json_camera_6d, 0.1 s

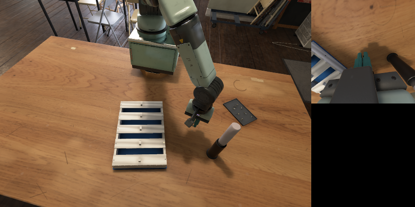R 167 84 678, 0 57 82, 89 37 -25, 6. Camera 651, 4 -61 -79
{"arm": {"position": [0.167, 0.084, 0.678], "rotation": [0.449, -0.736, 0.507, 0.894, 0.370, -0.254], "gripper": 0.006}}

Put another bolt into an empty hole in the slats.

{"arm": {"position": [0.145, 0.101, 0.659], "rotation": [0.578, -0.628, 0.521, 0.815, 0.474, -0.333], "gripper": 0.000}}
